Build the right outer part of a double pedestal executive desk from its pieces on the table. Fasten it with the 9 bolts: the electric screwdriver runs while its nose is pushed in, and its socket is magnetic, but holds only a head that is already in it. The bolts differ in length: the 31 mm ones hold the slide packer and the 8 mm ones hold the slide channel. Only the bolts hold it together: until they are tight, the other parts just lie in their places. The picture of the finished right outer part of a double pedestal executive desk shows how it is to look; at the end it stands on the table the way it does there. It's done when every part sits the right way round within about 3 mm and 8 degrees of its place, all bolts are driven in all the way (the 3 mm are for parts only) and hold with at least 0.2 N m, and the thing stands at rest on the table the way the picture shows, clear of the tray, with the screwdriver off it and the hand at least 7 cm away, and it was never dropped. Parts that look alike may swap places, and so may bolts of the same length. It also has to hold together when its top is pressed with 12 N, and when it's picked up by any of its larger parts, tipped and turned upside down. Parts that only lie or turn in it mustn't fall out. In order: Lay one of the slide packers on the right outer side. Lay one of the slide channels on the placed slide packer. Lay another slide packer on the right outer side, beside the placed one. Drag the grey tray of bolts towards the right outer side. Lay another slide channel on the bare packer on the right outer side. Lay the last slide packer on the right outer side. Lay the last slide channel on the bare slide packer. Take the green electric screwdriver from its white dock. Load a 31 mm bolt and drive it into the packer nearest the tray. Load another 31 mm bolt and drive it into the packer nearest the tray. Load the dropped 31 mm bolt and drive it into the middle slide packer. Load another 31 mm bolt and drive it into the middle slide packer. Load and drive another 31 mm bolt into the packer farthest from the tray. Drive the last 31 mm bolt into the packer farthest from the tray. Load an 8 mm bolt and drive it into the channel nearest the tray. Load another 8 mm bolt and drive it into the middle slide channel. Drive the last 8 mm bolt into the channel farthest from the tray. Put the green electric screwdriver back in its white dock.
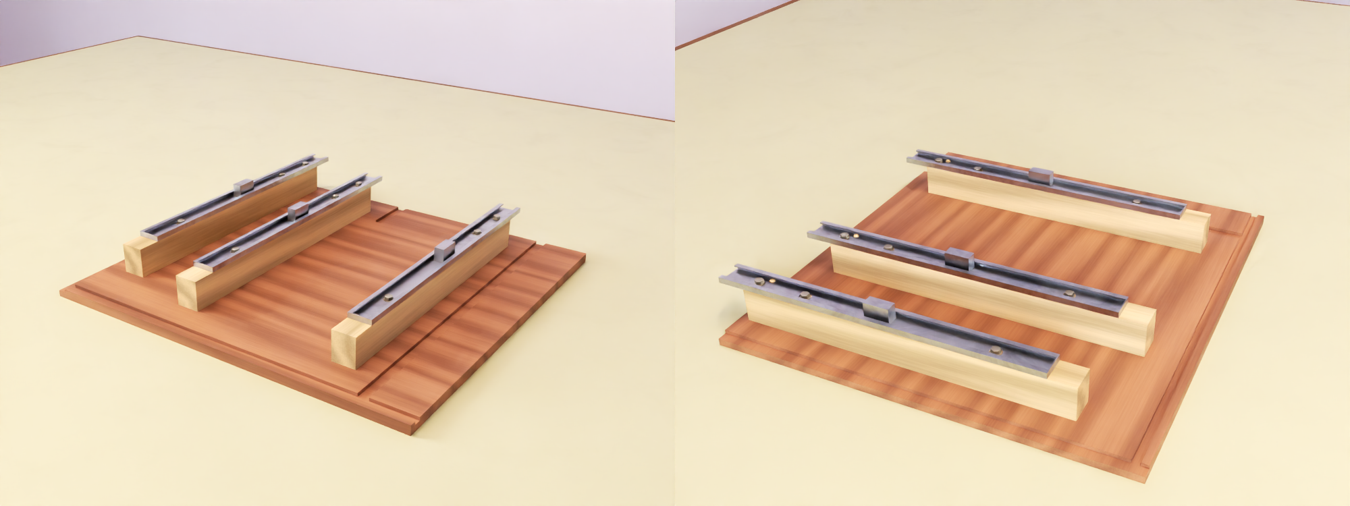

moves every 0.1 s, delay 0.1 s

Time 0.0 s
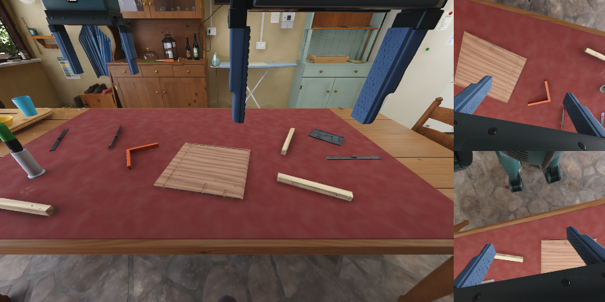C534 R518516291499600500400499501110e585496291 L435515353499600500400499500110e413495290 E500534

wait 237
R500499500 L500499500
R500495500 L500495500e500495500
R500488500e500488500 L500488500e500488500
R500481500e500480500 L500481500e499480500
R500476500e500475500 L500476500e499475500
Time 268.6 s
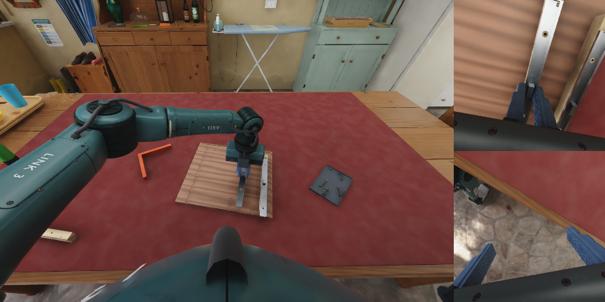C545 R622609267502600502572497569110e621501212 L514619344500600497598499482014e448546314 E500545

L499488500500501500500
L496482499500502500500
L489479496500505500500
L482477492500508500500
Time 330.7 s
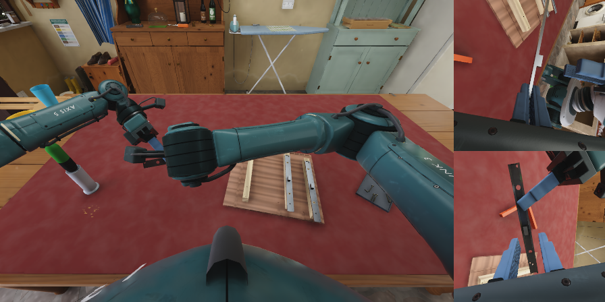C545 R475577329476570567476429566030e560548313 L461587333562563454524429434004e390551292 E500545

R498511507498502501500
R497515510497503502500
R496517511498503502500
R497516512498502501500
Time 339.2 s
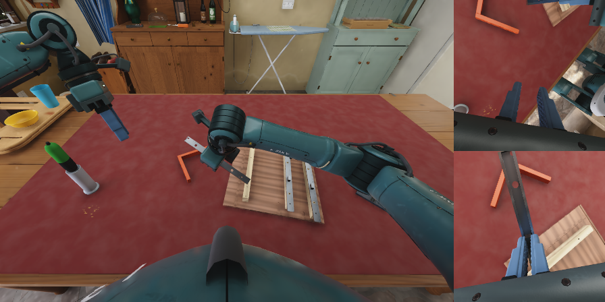C545 R495598342487591538563478574007e573567306 L437566333524596483548473417026e381534284 E500545

R522510506488526505500 L496486490512500517500
R522511506489526505500 L497488492510501514500
R522511506489526504500 L497492495507500510500
R522511506488527503500 L498495497504500506500
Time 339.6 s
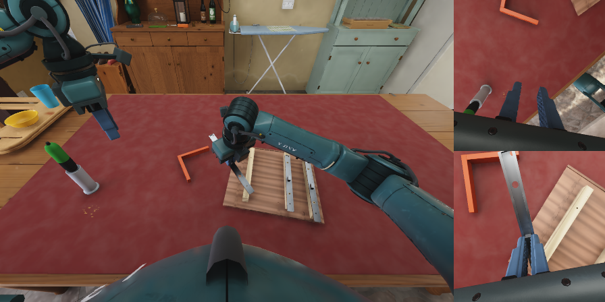C545 R505603345493597525589495546007e576571304 L435561330502600498551497414026e380530283 E500545

R521512505488527502500
R521513505489527501500e505500500
R520514505490526500500 Le501497500
R517514504491524499500e504497501
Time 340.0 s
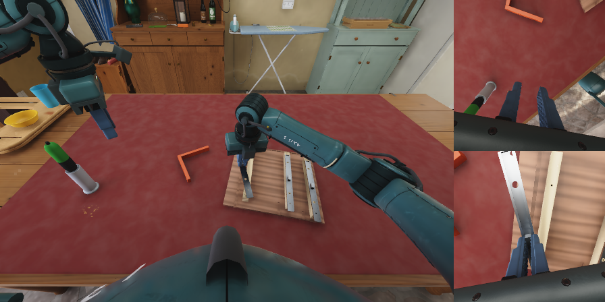C545 R514608347498599510600502506007e578572303 L435560329500600499551499414026e380528283 E500545

R513514502493520498500e504494502
R510514503495515498500
R506513502497509499500 L500500500
R502511501499505500500 L500500500500500501500
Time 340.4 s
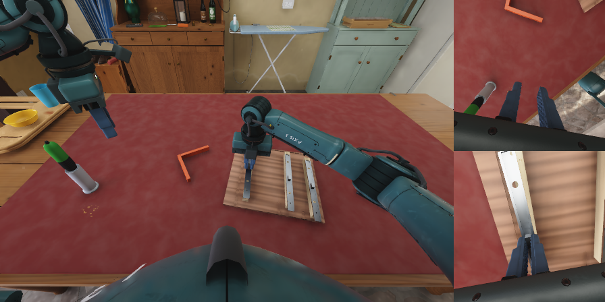C545 R519614348501600501598499482007e578571303 L435559329501600499551499414026e380528283 E500545

R501508500
R500505500
hold
R500500500
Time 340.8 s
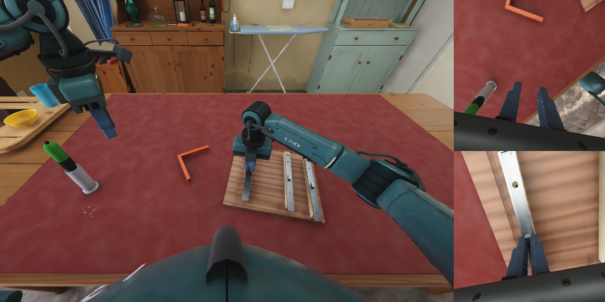C545 R519617348501600501598499480007e578572302 L435559329500600499551500414026e381528283 E500545

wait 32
R500501500
R500504499499500501500
R500506498498500501500
R500505499
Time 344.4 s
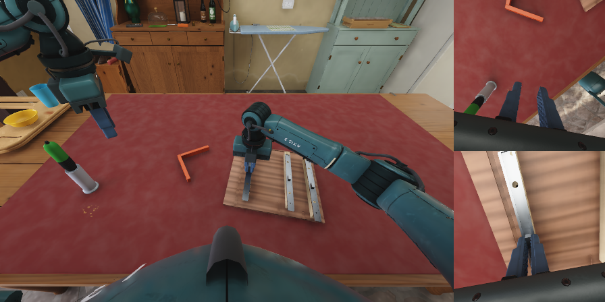C545 R519618348500600500598500480007e579572302 L435559329500600499551500414026e381528283 E500545

hold
R500501500
hold
hold
hold
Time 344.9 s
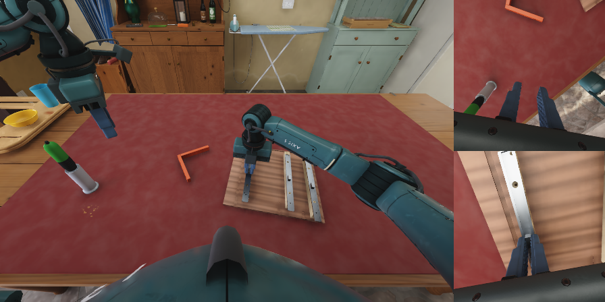C545 R519619348500600500598500480007e578573302 L435559329500600499551500414026e381528283 E500545

hold
R500502500
R500504499
R500505499
R500504500
R500505500
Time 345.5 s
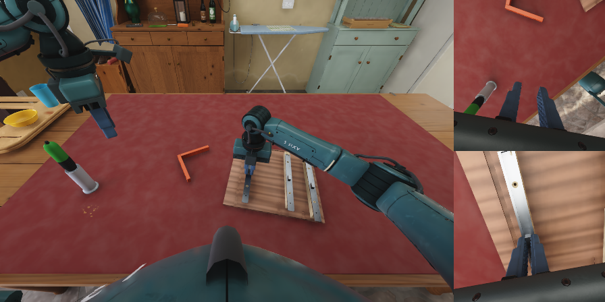C545 R519620348500600500598500480007e578573302 L435559329500600499551500414026e381528283 E500545

R500506500
hold
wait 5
Re503496501
R500504500
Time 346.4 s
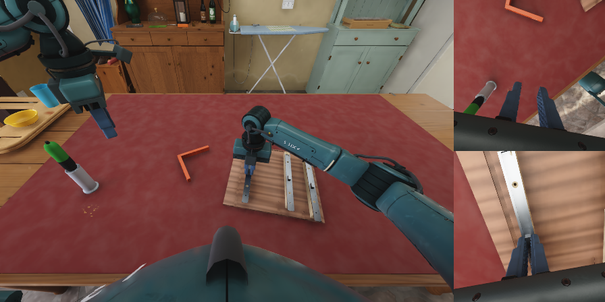C545 R519620348500600500598500480007e579572302 L435559329500600500551500414026e381528283 E500545

R501502500500499500514
R500501500500499500507
R500501500500500500500
hold
